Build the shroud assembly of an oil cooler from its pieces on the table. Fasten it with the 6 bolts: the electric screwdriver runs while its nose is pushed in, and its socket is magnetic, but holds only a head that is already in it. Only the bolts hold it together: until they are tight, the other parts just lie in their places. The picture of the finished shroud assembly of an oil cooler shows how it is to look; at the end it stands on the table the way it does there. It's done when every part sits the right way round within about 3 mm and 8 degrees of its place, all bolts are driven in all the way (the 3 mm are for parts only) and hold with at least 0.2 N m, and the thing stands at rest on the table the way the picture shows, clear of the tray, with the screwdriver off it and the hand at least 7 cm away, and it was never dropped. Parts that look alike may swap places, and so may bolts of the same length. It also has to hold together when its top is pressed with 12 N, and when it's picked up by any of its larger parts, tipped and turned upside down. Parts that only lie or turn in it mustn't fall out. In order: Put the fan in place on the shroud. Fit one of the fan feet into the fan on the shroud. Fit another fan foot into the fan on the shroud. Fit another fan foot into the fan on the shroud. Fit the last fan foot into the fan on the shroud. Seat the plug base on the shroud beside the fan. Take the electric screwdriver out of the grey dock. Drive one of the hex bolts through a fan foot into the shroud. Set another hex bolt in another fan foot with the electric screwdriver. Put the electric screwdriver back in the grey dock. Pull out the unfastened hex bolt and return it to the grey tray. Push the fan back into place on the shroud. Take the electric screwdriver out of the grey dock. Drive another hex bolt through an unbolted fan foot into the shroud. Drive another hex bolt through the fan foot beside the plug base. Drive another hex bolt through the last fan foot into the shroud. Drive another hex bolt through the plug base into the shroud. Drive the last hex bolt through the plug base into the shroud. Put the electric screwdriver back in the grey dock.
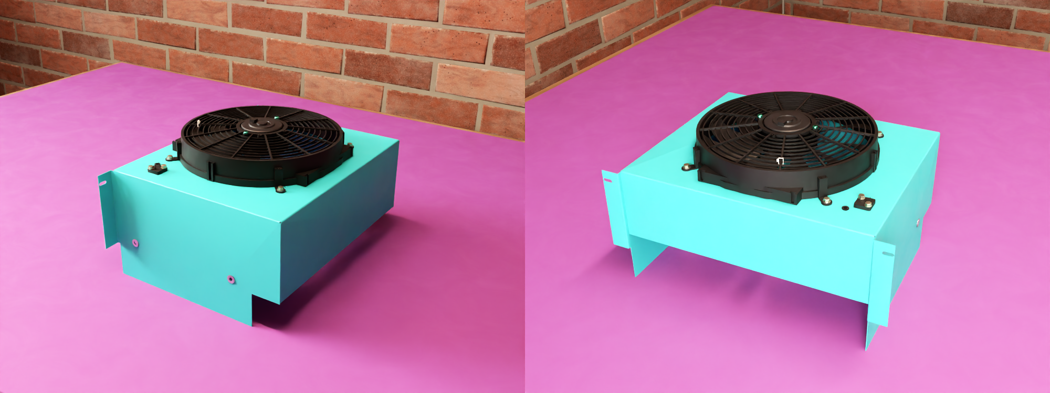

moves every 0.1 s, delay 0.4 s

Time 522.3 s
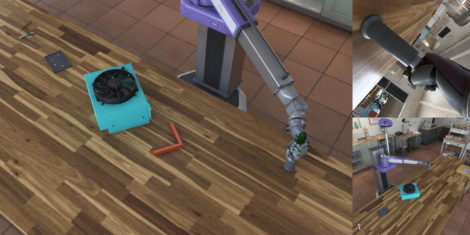C550 R603802448428511432569509428000t535563603i519532575m506529574r493526569l482528565e609783523

R500477501
R500470501
R500465501
R500460501
R500456501
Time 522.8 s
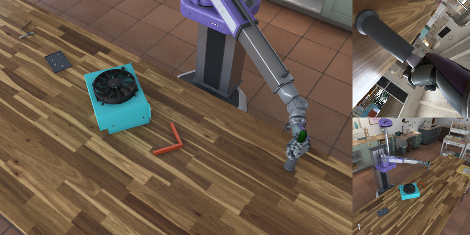C550 R603796448428510432569509428000t535563603i519532575m506529574r493526569l482529565e609779524

R500456501l502501491
R499464500
R499476500l502501490
R499488500
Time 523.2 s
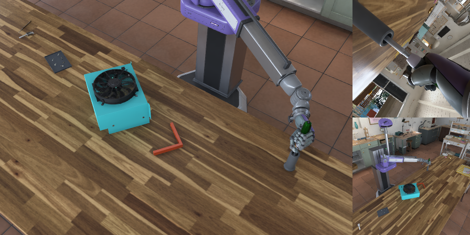C550 R603781448428510432569509428000t535563603i519532575m506529574r493526569l482529565e609765524

hold
hold
hold
Rl502502490
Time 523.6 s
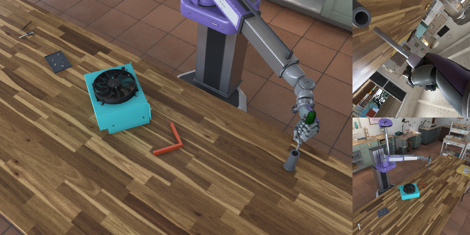C550 R603770448428510432569509428000t535563603i519532575m506529574r493526569l482529565e609756524

hold
Rl501502491
Rl501501491
hold
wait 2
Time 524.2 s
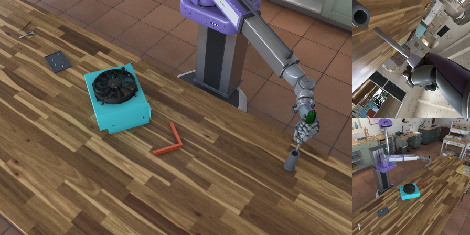C550 R603770448428510432569509428000t535563603i519532575m506529574r493527569l482529564e609756524

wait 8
Rl502501491
hold
hold
Rl501500491
hold
hold
hold
hold
hold
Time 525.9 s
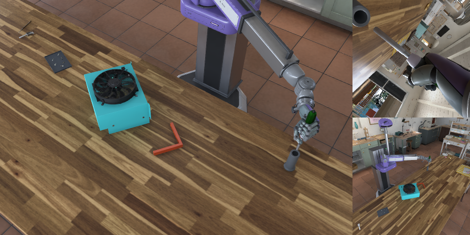C550 R603770448428510432569509428000t535563603i519532575m506529574r493527569l482529565e609756524

hold
hold
hold
hold
Rl501501491
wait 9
Rl501500490
hold
hold
hold
hold
hold
hold
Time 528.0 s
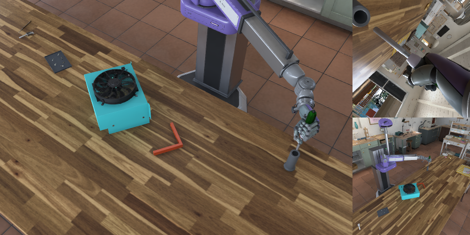C550 R603770448428510432569509428000t535563603i519532575m506529574r492526569l481529564e609756524

hold
hold
hold
hold
hold
Rl500501491
hold
hold
hold
hold
hold
hold
hold
hold
Rl501501490
hold
hold
hold
hold
hold
hold
hold
hold
hold
hold
hold
Rl500501490
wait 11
R499497502501501497500
R498496502501502492500
R497494502501504487500
R495493502501506483500
R494493503501507482500
R492494504500507481500
R491494504500507481500
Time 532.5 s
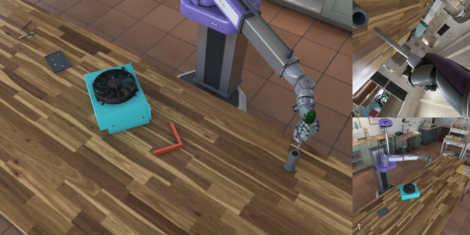C550 R603770448427516433568505427000t535563603i519532575m506529574r492526569l481529564e609754524

R490493505501507481500
R489493505501507481500
R487494506501507482500
R486495506501507482500
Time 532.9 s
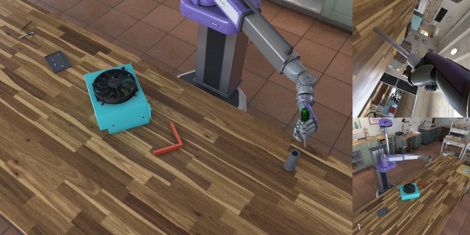C550 R600769449428535440560488421000t535563603i519532575m506529574r492526569l481529564e607749524

R486495506501508482500
R485495507501508481500l501500490
R484496508501508482500
R483495508501508482500
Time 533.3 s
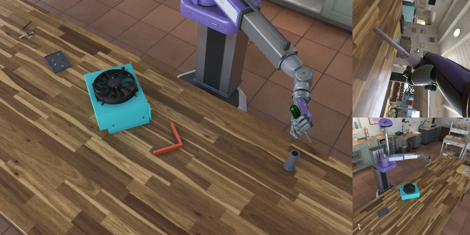C550 R596768451434554448546474415000t535563603i519532575m506529574r492526569l481529564e603743524

R483495507501509482500
R483495507501509482500
R482496508501509482500l501501490
R482496509501508482500
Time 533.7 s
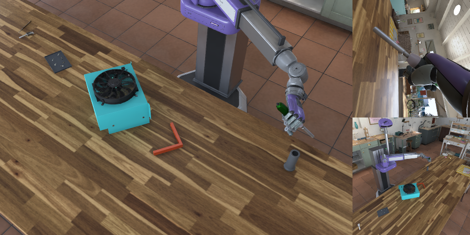C550 R590767454445570455528465411000t535563603i519532575m506529574r492526569l481528564e596738525

R482496509501509483500
R481497509501509483500
R481498509501509483500
R480498509501509483500
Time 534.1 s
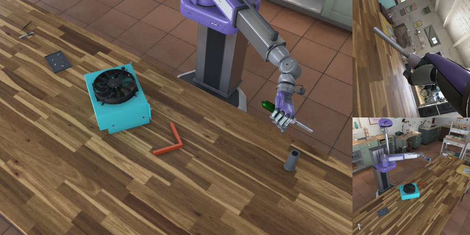C550 R583767457460583462507461408000t535563603i519532575m506529574r492526569l481528564e588734527

R480497509501509482500
R480497510501510482500
R480497510501510483500
R480497510501509484500
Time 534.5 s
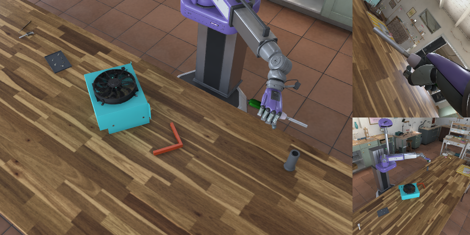C550 R576767461477591466485462408000t535563603i519532575m506529574r492526569l481528564e579731528

R479497510501509484500
R479498510501510483500
R480498510501510483500
R480498511502510483500
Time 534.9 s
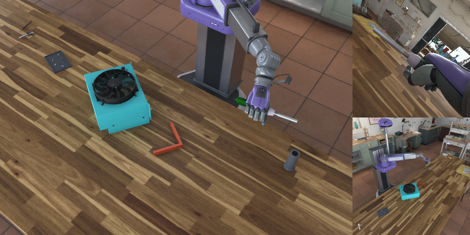C550 R568767465497595469464470412000t535563603i519532575m506529574r492526569l481528564e570729531

R479498511502510484500
R478498511501510484500l501501491
R479498511501510484500
R479498511502510484500
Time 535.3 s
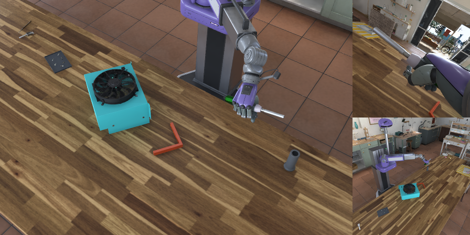C550 R561767468516594468446482418000t535563603i519532575m506529574r492526569l481528564e559727534

R479498510502510483500
R478498510501510483500
R479498511501510484500
R479499511502510484500
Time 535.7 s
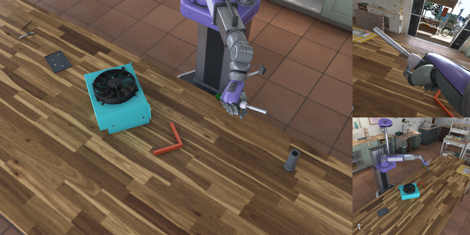C550 R553767473533588466432498427000t535563603i519532575m506529574r492526569l481528564e549726537

R478499511502510484500
R479499511502510484500
R479499512502510484500
R479500512502511484500
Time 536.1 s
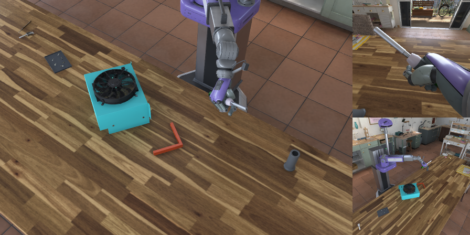C550 R545766477549578461424517438000t535563603i519532575m506529574r492526569l481528564e538726541

R479499512502510484500
R479499512502510484500
R479499511502510484500
R480499511503510484500
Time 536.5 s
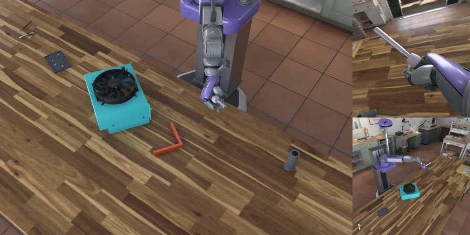C550 R536767481560566455422537450000t535563603i519532575m506529574r492526569l481528564e528727545

R480499512503510484500
R479500512502510484500
R480500512502510484500
R480500512502510484500
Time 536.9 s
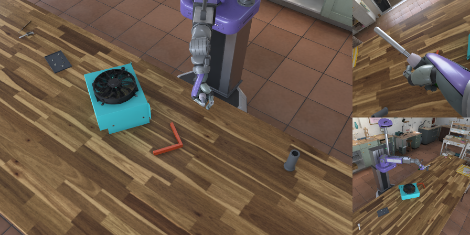C550 R528766485567551446427557463000t535563603i519532575m506529574r492526569l481528564e518729550

R480500512502510484500
R480499512502510484500
R481499512502509484500
R482499510502508486500
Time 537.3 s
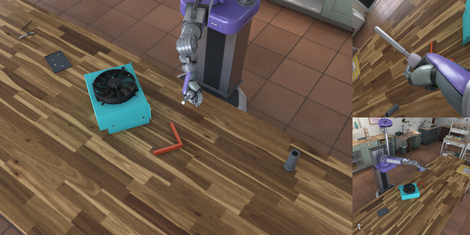C550 R520766489569536437438574475000t535563603i519532575m506529574r492526569l481528564e509731555

R486499508502506489500
R491499506502504493500
R496499503501502497500
hold
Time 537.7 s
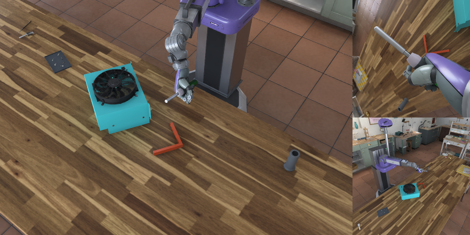C550 R512766493566521428455588484000t535563603i519532575m506529574r492526569l481528564e500733560

hold
hold
hold
Rl502501492
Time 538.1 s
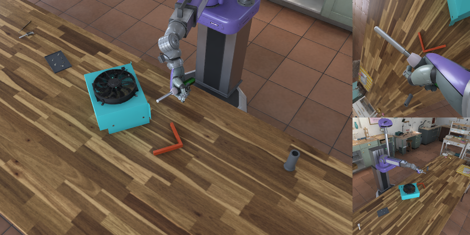C550 R509766494564516425462592488000t535563603i519532575m506529574r492526569l481528564e498734561

hold
R501498501 B500499500
R502498500 B500497500
R502498500 B500497500
R502498500 B500497500
R503499499 B500496500
R503499499 B500495500
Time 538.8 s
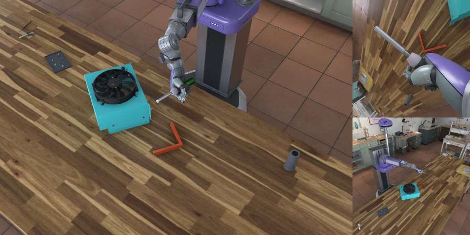C550 R509766494564516425462592487000t535563603i519532575m506529574r492526569l481529564e498734561

R503498498 B500495500
R505498497 B500494500
R506498497 B500493500
R506499498 B500493500
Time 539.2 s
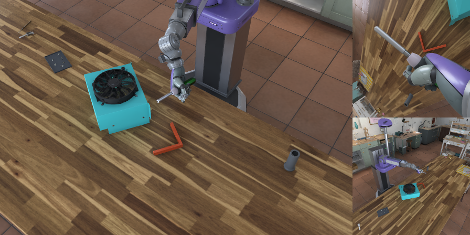C550 R509766494564516425462592487000t535563603i519532575m506529574r492526569l481529564e497734561

R506499497 B500492500
R507498496 B500492500
R506498496 B500491500
R507498496 B500490500
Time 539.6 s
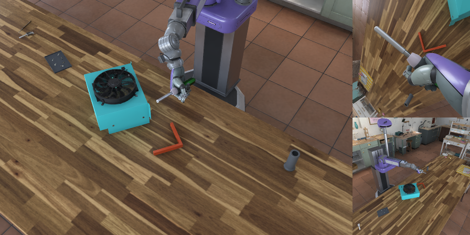C550 R509766494564516425462592487000t535563603i519532575m506529574r492526569l481529564e497734561

R508498496 B500490500
R509498495 B501490500
R509499495 B501489500
R509499494 B500488500
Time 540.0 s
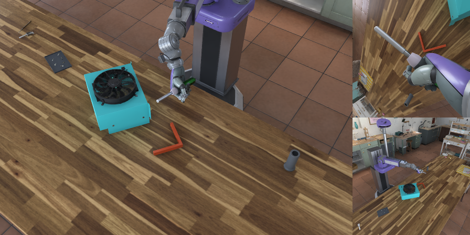C550 R509766494564516425462592488000t535563603i519532575m506529574r492526569l481529564e496734562

R510498495 B500488500
R511498494 B500488500
R510498493 B500487500
R510498493l502500493 B500486500
